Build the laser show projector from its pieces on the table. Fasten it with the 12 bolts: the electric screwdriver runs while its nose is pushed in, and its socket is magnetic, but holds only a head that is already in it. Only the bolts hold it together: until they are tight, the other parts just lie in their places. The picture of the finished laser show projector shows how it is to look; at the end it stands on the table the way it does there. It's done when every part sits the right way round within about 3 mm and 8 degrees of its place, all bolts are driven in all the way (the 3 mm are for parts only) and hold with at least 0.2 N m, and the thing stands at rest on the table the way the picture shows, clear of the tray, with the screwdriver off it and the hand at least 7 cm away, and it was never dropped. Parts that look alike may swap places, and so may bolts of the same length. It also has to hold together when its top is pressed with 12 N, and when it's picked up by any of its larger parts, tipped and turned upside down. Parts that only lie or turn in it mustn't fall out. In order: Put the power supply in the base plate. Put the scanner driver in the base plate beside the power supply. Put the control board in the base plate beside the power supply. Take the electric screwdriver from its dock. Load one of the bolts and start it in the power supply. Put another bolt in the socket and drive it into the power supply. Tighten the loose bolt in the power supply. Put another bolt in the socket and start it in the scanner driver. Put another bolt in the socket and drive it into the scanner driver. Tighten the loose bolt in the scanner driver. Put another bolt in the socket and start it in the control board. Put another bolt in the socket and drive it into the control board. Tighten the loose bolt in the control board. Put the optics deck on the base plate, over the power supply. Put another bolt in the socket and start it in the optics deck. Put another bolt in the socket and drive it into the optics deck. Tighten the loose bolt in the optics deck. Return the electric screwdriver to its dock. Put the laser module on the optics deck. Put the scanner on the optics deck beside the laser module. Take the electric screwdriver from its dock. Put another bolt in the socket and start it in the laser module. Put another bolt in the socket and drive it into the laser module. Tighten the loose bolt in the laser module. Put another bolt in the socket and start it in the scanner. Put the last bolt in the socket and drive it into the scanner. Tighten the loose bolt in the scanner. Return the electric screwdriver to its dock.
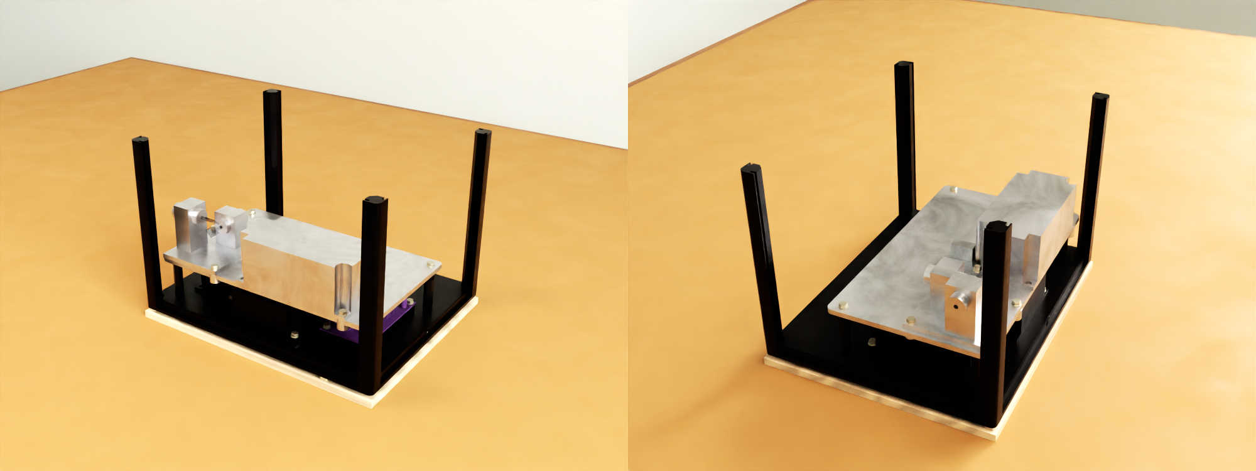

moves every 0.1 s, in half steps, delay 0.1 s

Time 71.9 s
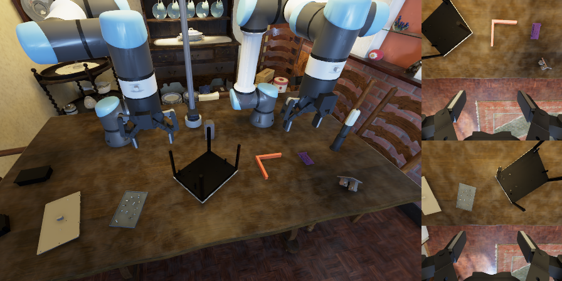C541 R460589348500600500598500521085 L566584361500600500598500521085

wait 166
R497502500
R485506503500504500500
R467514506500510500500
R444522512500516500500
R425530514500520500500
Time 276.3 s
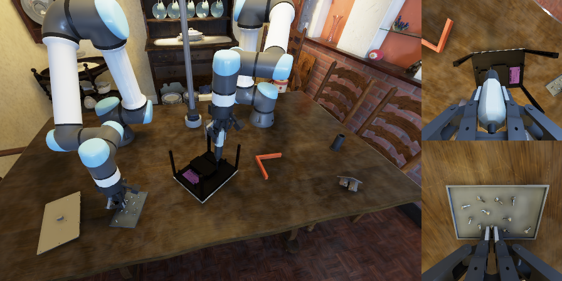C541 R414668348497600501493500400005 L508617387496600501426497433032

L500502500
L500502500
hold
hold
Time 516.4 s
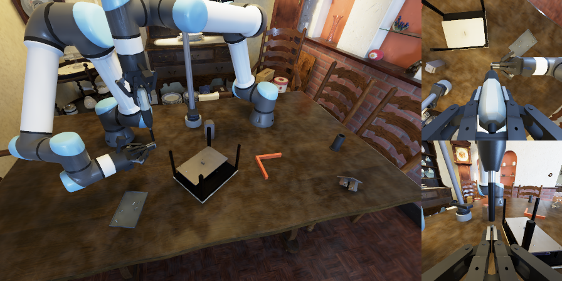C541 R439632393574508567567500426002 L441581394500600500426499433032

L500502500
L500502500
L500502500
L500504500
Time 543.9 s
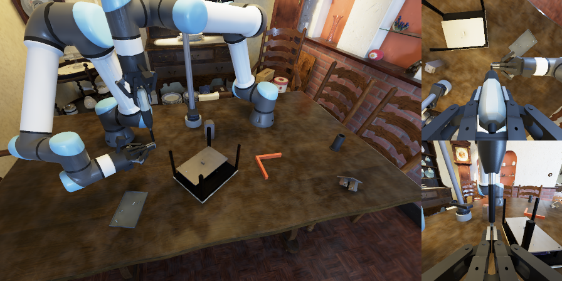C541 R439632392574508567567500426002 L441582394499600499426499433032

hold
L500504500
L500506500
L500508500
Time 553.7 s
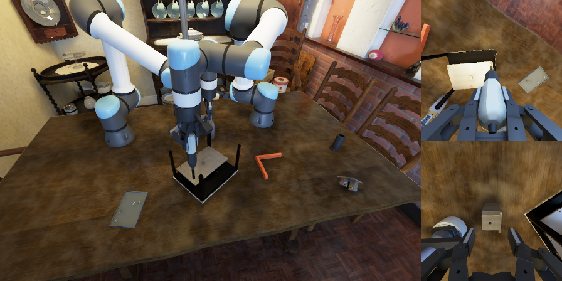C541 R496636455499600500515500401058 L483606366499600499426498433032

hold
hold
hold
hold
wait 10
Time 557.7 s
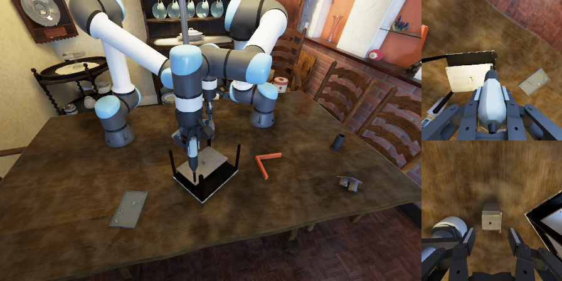C541 R496636455499600500515500401058 L484609365499600499426498433032

hold
L500498500
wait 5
L500498500
L500500500
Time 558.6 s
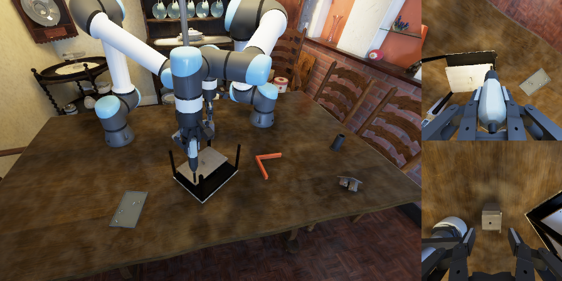C541 R496636455499600500515500401058 L484609365499600499426498433032

hold
L500502500
L500504500
L500506500
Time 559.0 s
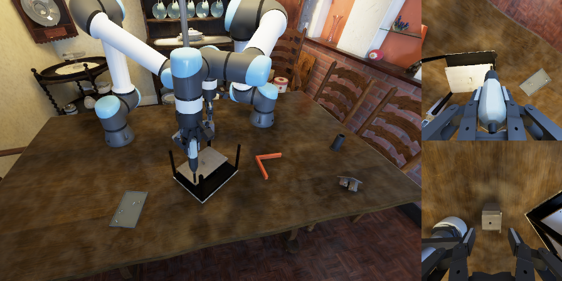C541 R496636455499600500515500401058 L484610365499600499426498433032

L500506500
L502508501
hold
L500506500
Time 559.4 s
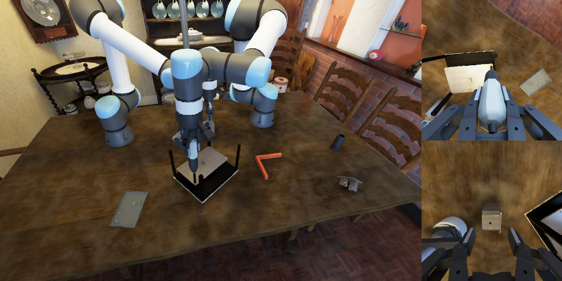C541 R496636455499600500515500401058 L484611365498600499426498433032

hold
L499506502
hold
hold
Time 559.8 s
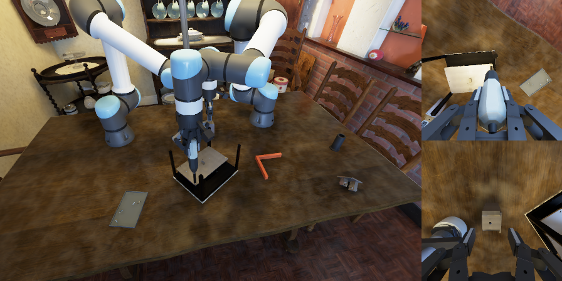C541 R496636455499600500515500401058 L484611365499600499426498433032

hold
hold
L500506500
hold
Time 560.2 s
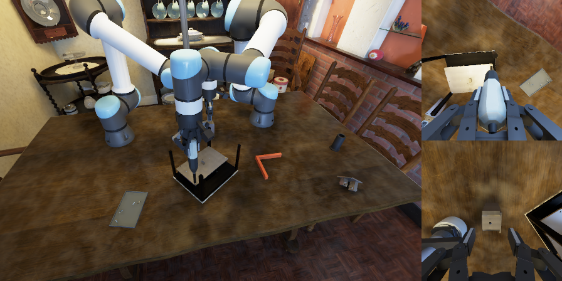C541 R496636455499600500515500401058 L484611365499600499426498433032

hold
hold
hold
hold
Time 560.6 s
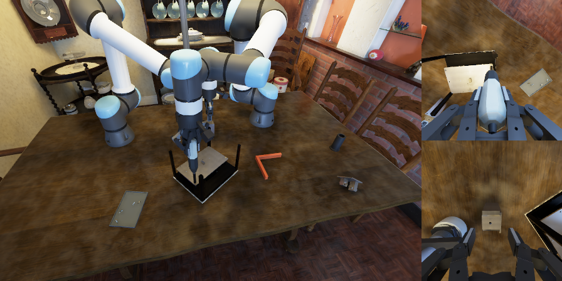C541 R496636455499600500515500401058 L484611365499600499426499433032

hold
hold
hold
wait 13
L502506501
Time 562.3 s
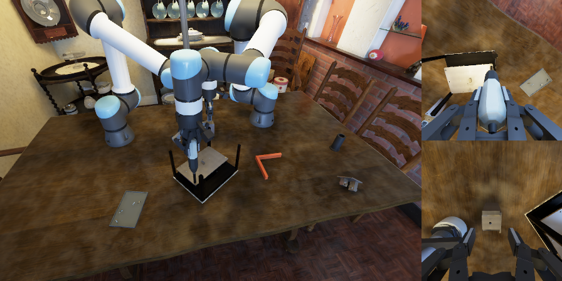C541 R496636455499600500515500401058 L484611365499600499426499433032

L502508501
hold
L500508500
hold
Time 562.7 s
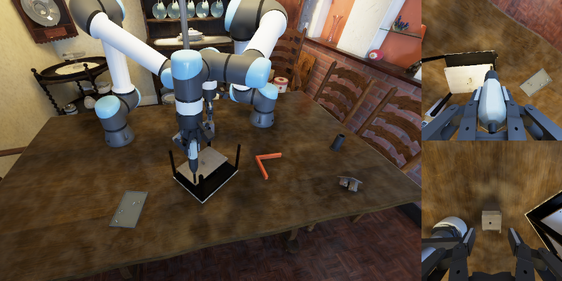C541 R496636455499600500515500401058 L484611365499600499426498433032

L500508500
hold
L502508501
hold
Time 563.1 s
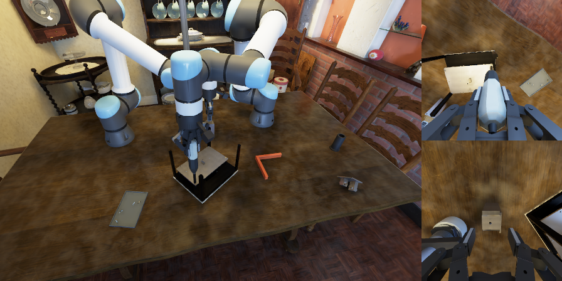C541 R496636455499600500515500401058 L484612365499600499426498433032

L500508500
hold
hold
L500508503
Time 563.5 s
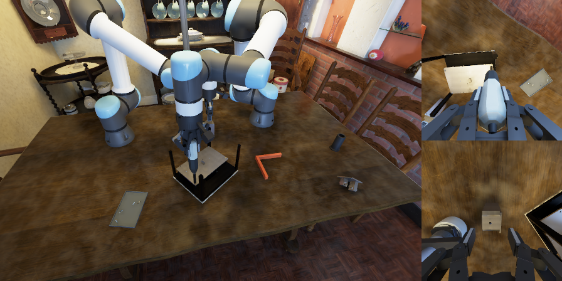C541 R496636455499600500515500401058 L484612365499600499426499433032

hold
L500508500
L500508500
hold
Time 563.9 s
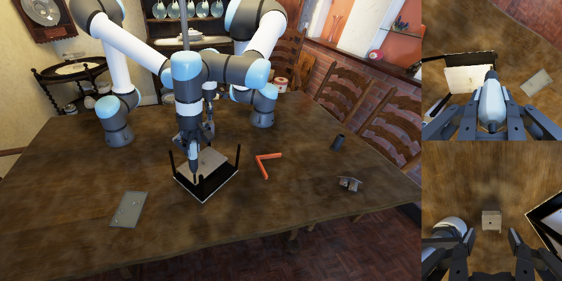C541 R496636455499600500515500401058 L484612365499600499426499433032

hold
hold
hold
hold
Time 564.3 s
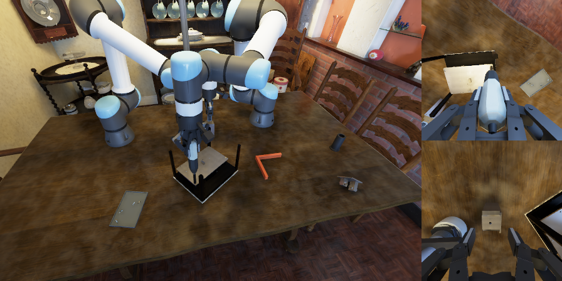C541 R496636455499600500515500401058 L484612365499600499426498433032

hold
hold
hold
hold
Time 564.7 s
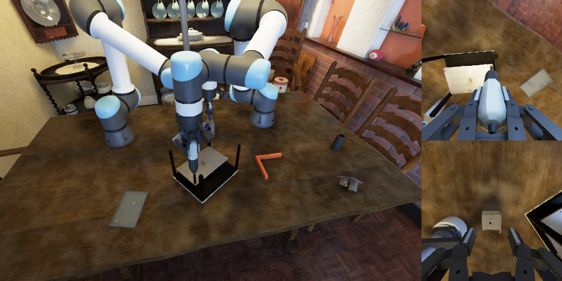C541 R496636455499600500515500401058 L484612365499600499426498433032

hold
hold
L502506501500502500500
hold
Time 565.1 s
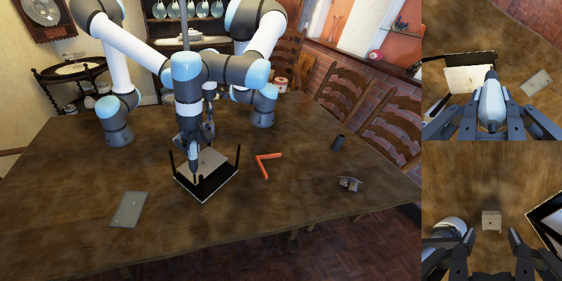C541 R496636455499600500515500401058 L484612365499600499426498433032

hold
hold
hold
hold
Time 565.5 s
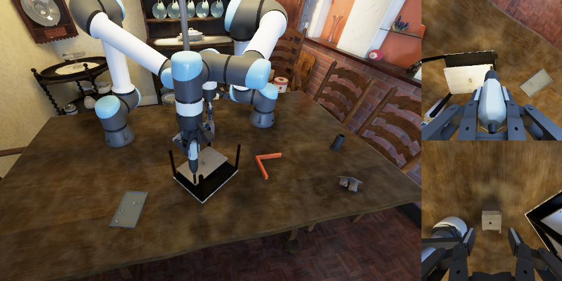C541 R496636455499600500515500401058 L484612365499600499426498433032

hold
hold
L500504500
L500500500
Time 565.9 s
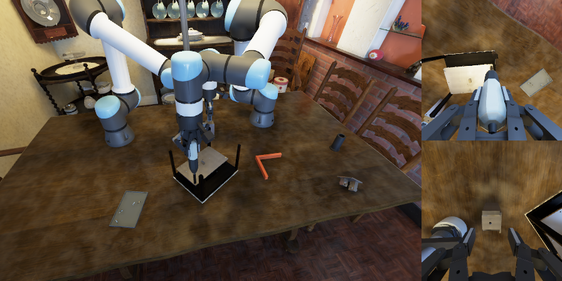C541 R496636455499600500515500401058 L484612365499600499426498433032

L500498500
L500498503
hold
hold
